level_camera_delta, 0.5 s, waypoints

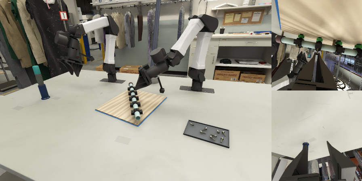R -383 255 858, -26 91 -32, 77 0 -63, 61. L -6 315 738, -90 44 2, -2 0 -100, 8. Camera 381, -2 41 91, 100 4 0

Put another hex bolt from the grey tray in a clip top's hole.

R500500499500499500500 L500504500500500500492
